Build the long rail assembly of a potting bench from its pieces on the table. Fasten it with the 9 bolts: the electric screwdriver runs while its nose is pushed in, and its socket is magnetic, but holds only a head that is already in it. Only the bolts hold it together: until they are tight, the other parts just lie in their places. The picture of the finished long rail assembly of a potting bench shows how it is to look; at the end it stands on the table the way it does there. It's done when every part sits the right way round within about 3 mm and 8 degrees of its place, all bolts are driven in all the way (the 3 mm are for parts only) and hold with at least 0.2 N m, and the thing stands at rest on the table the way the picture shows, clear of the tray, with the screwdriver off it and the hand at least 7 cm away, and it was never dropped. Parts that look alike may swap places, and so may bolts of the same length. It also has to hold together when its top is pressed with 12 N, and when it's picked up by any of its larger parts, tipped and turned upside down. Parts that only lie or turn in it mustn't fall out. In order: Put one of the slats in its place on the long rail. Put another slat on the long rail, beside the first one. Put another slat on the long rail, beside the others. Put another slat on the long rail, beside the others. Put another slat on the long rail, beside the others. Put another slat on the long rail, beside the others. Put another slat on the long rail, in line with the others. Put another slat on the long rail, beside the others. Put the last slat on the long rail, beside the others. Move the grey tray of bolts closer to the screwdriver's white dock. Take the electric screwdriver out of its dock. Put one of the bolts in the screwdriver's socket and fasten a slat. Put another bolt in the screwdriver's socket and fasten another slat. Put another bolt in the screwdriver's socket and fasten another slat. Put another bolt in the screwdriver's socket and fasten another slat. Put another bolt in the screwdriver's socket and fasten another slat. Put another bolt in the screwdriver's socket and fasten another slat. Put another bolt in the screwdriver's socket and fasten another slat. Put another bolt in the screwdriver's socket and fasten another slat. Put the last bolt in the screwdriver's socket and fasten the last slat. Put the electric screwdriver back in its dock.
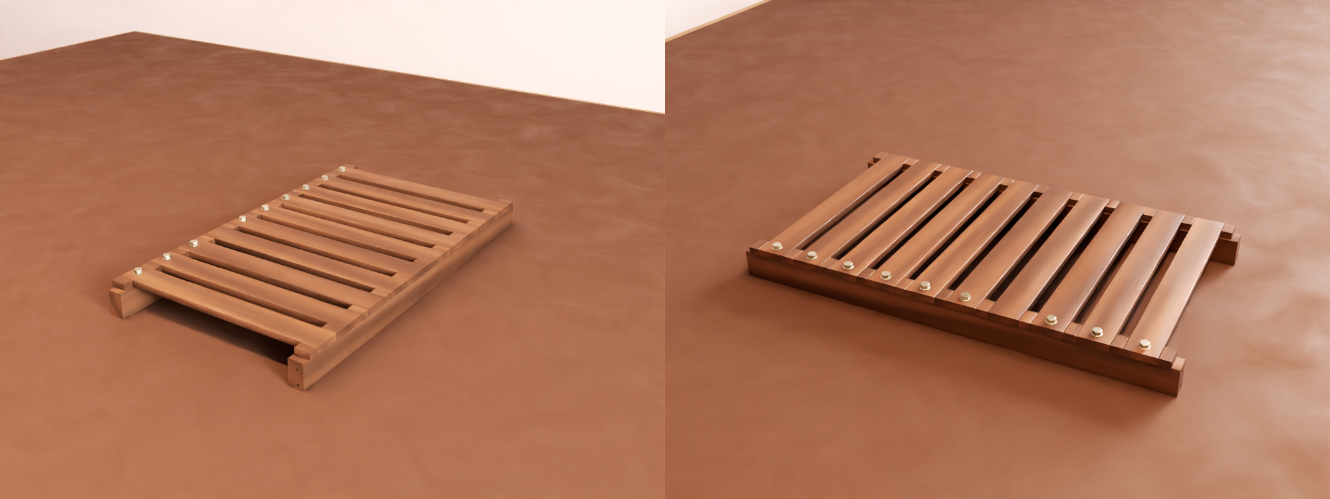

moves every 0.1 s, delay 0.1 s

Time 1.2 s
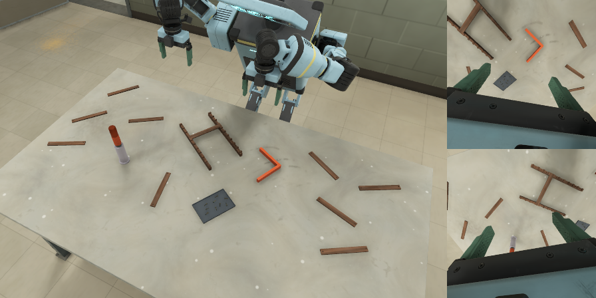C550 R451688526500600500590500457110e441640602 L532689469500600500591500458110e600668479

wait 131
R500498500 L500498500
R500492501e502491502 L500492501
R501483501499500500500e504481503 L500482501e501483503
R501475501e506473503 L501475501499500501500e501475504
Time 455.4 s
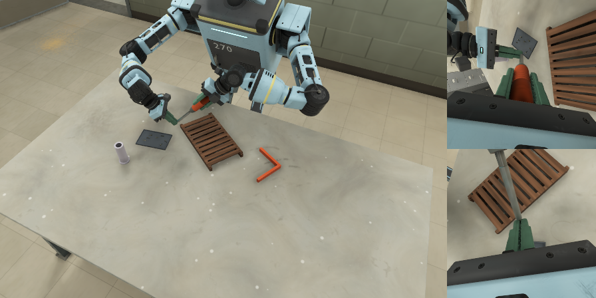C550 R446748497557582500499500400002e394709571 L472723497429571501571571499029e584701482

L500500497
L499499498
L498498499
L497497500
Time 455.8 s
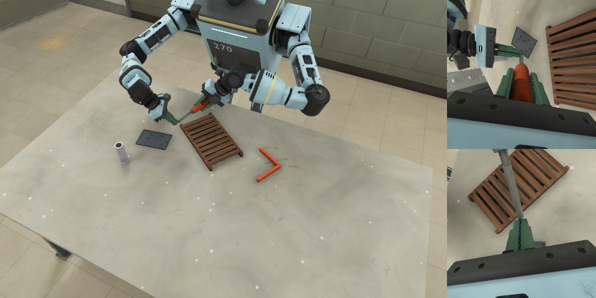C550 R446748497557582500499500400002e394709571 L472723496429571501571571499029e584700482

L498497501
L499498503
L500499503
L501501503
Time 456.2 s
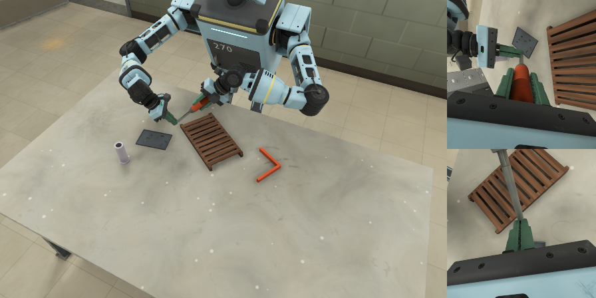C550 R446748497557582500499500400002e394709571 L471722497429571501571571499029e583700481

hold
L500502499
L498503498
L496503498
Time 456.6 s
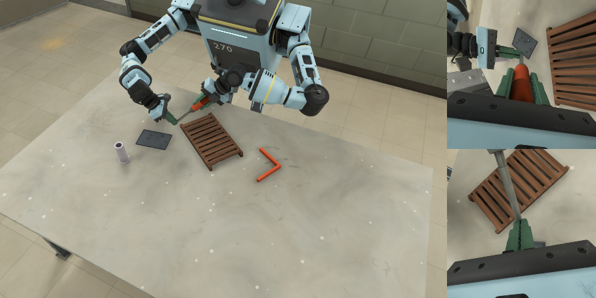C550 R446748497557582500499500400002e393709571 L471723497429571501571571499029e584701482

L496503500
hold
hold
L500499500
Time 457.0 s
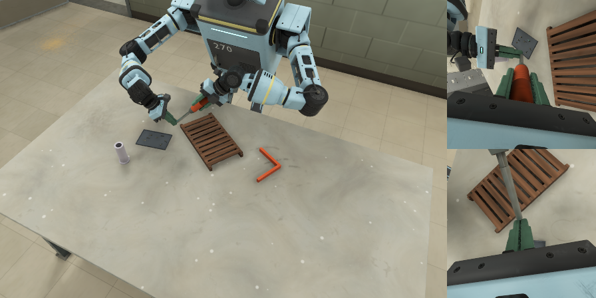C550 R446749497556583500499501400002e393709571 L470724497429571501571571499029e583701482

L501498500
L501499500
hold
hold
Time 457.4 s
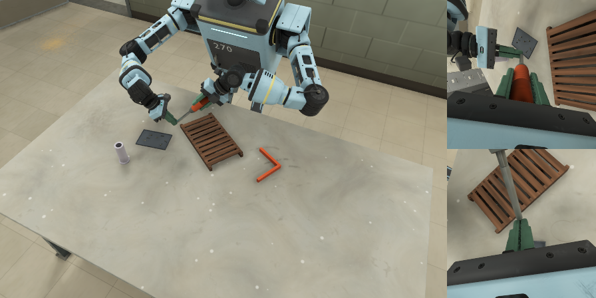C550 R446748497557582500499500400002e393709571 L471723497429571501571571499029e584701482

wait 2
L500499500
L501498500
hold
L501499500
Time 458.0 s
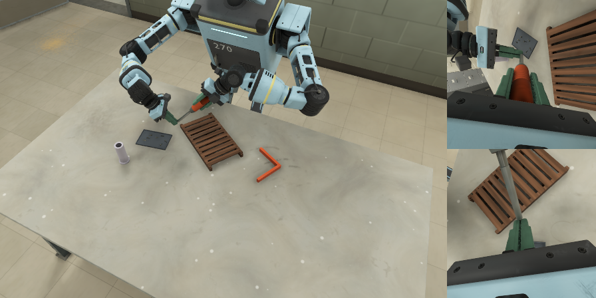C550 R447748497557582500499500400002e394709571 L471723497429571501571571499029e584700482

hold
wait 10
L501498500
L503497500
L505494499e505493499
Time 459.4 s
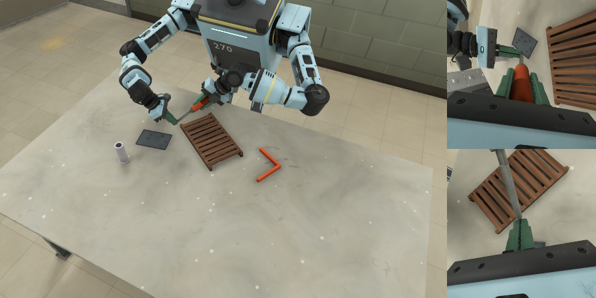C550 R446748497557582500499500400002e394709571 L472722497429571501571571499029e585700482

L507492498
L508492497
L509492497
L507493498
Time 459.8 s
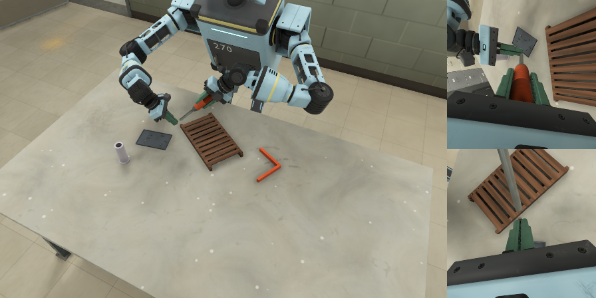C550 R446748497557582500499500400002e393710571 L475719496429571501571571499029e588697481

L505495499
L502497500
hold
hold
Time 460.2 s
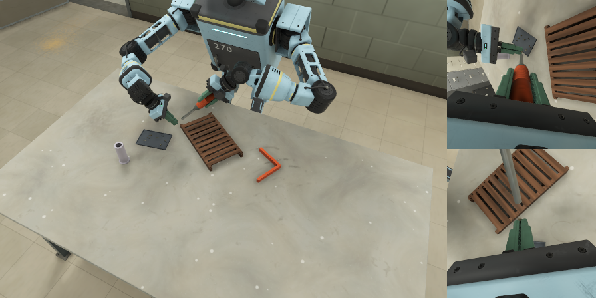C550 R446748497557582500499500400002e393710571 L477718496429571501571571499029e589697482

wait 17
L498502501
L495505501
L492508502
L491509503
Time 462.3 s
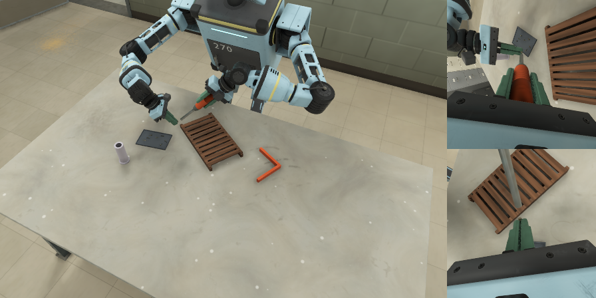C550 R446748497557582500499500400002e393710571 L474720496429571501571571499029e587698481

L492508503
L494505501
L497503500
L498502501
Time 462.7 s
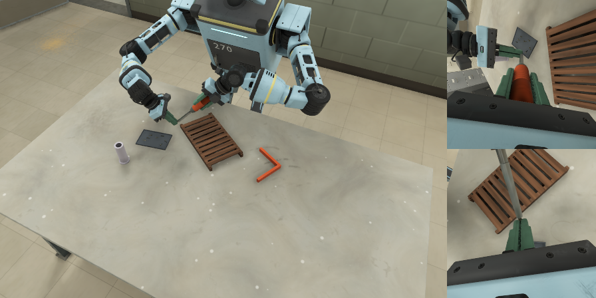C550 R446748497557582500499500400002e393710571 L472723497429571501571571499029e584700481

L499501502
L499500503
L500501502
L501501500
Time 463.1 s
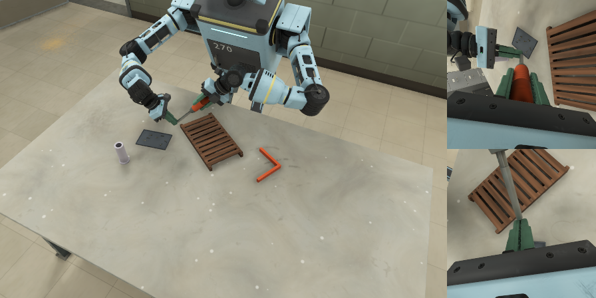C550 R446748498557582500499501400002e393710571 L471723497429571500571571499029e584700481

L501501499
L501500498
L500500498
L499499498
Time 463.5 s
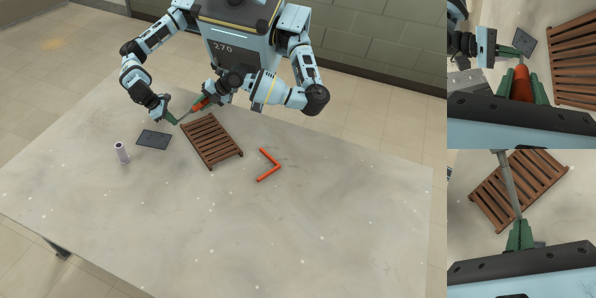C550 R446748497557582500499500400002e393710571 L472723497429570501570571499029e585700482

L498499499
L498498501
hold
L499499502
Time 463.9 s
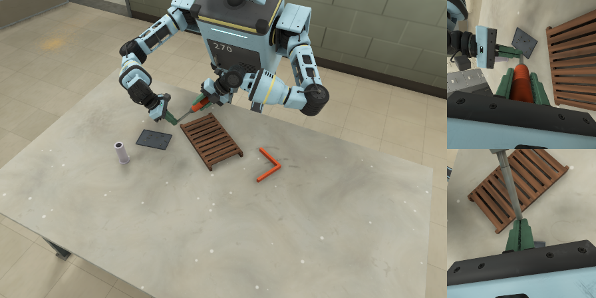C550 R446748497557582500499500400002e393709571 L471723497430571501571570499029e584700481

L500500502
L500501502
L500502501
L498502499
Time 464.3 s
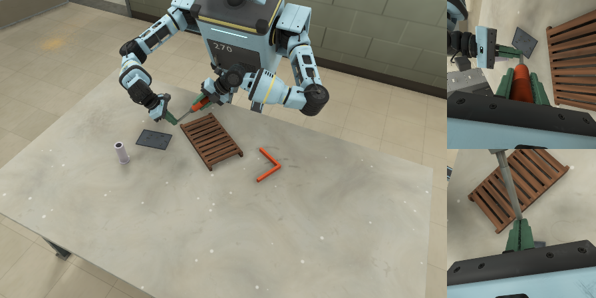C550 R446748498557582500499501400002e393709571 L471723497429571500571571499029e584700481

L496503499
L495504500
hold
hold
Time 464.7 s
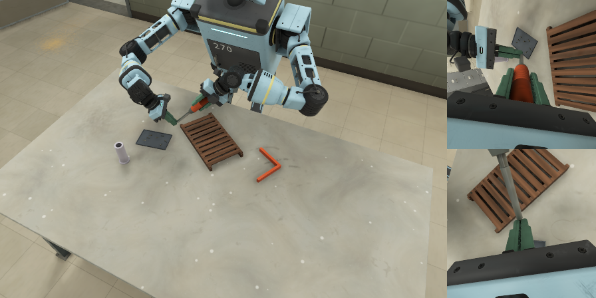C550 R446749498556583500499501400001e393709571 L470724497430571501571570499029e583701481

L499500500
L501498500
L501498500
hold
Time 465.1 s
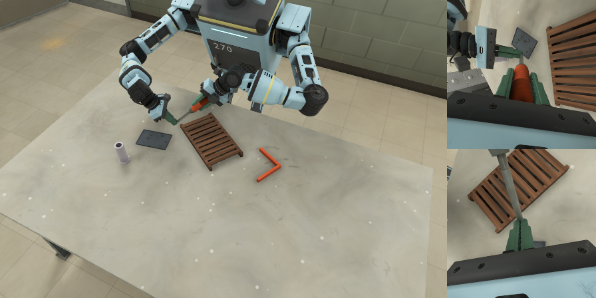C550 R446748497557582500499500400001e393709571 L471723497430571501571570499029e583700481

hold
hold
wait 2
R501500500500500500517
hold
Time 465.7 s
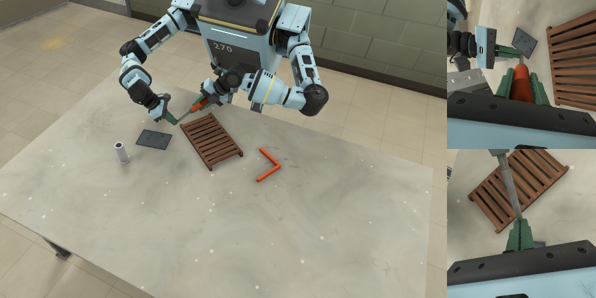C550 R446748497557582500499500400001e393709571 L471723497430571501571570499029e583700481

hold
hold
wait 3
L501498500
L503497500
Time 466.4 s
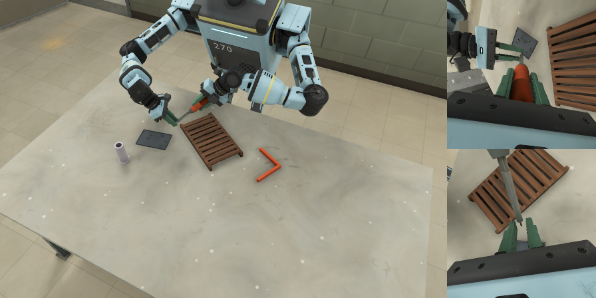C550 R447748497557582500499500400018e394710571 L471723497429571501571571499029e583700481

L506495500
L509494503500500498500
L512494510500500493500
L514498519500500487500
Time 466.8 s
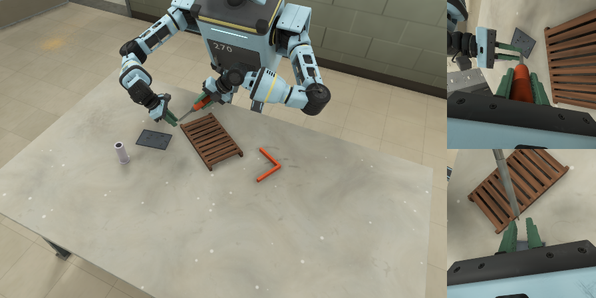C550 R447748497557582500499500400018e394710571 L474721499433574501574567499029e584698481

L515505529500500480500
R501501501 L517511537500500474500e460477493
R503502504500502500500e496499504 L519513542499501470500
R506505507500505499500 L519514543499501470500
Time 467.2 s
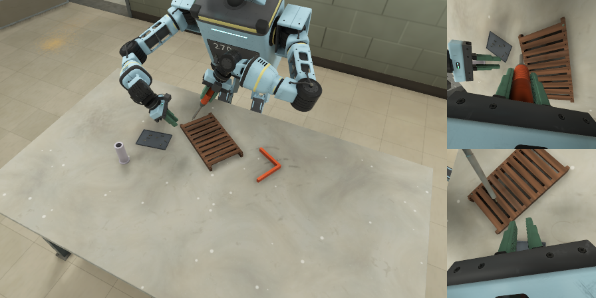C550 R447749498557582500498501400018e393710572 L482725514464593501593536499029e569689478

R512509512499508499500 L516514539499500473500
R519516518499512499482 L512514532500500478500
R524522523499516499500 L508512522500500485500
R527526527500518498500 L505510513500500491500
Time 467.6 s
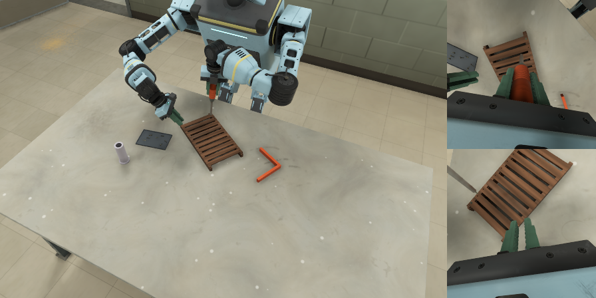C550 R455755505557582488481500402000e390714581 L487731528496600500600504498029e550686481

R525527526500517497500 L503506506
R521525522499515497500 L501503503500500499500
R516523516499511498500
R510519511500507499500
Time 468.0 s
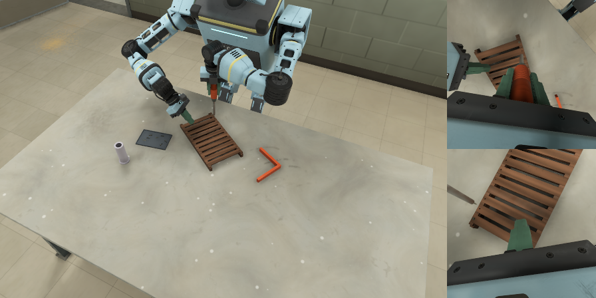C550 R464766515556579475459500409000e389722592 L488733530499600500600501498029e548687482

R505513505
R501508501500501500500
R500504500
hold
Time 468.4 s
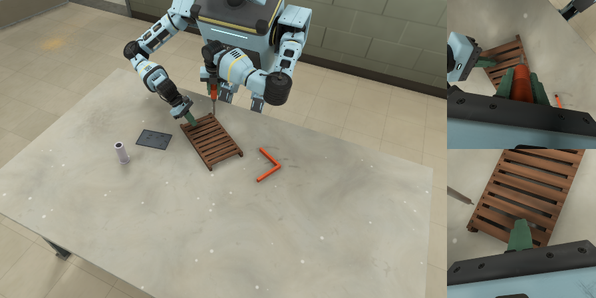C550 R465770516555579474457500410000e390724594 L488733529499600500600501498029e548687482

hold
hold
hold
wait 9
R500502500
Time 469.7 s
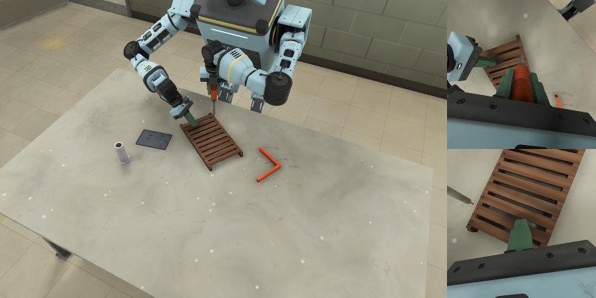C550 R465770516555579474457500410000e390724594 L488733529499600500600501498029e548687481

R500503500
R500504500
R500504500
R500504500
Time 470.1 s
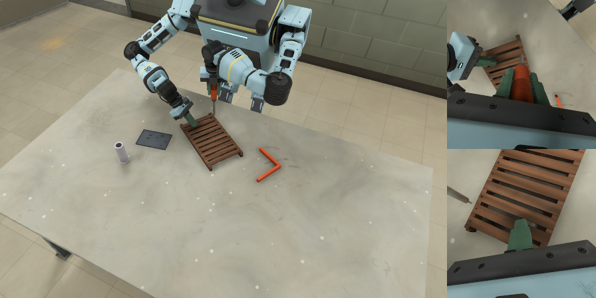C550 R465772516555579474457500410000e390724594 L488733529499600500600501498029e548687481

R500504500
R500504501
hold
hold
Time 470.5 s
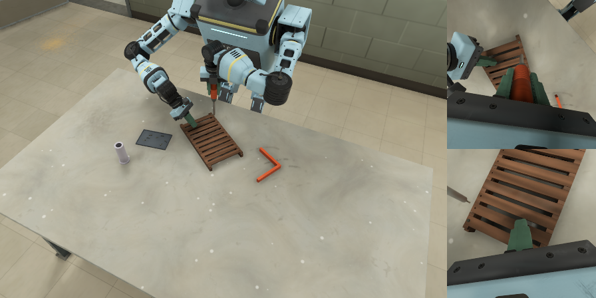C550 R465772516555579473457500410000e391724594 L488733530499600500600501498029e548687482

hold
R500505501
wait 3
Re512520508
hold
R500504501
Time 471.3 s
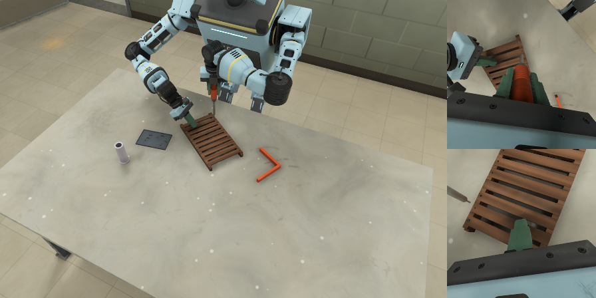C550 R465772516555579473457500410000e393729596 L488733529499600500600501498029e548687481

hold
hold
hold
hold
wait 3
